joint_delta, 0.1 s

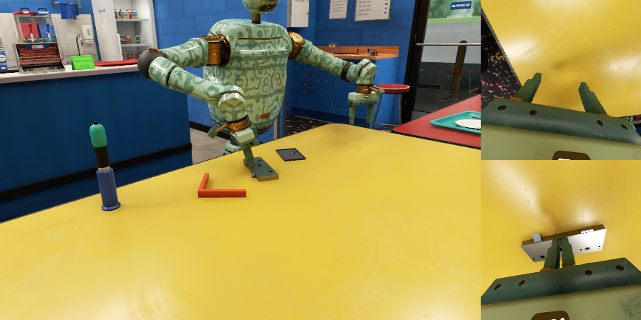R joints 91 75 -101 105 110 -68 -20, 466 -370 33, 11 25 -96, -91 41 0, 6. L joints 63 48 -57 109 111 -124 -110, 478 253 59, -1 1 -100, -42 -91 0, 74. Torso joints 244. Base. Camera 1205 -1037 411, -72 61 -35, 65 76 -3

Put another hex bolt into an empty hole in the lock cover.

R499500500498501500495498 B500500500
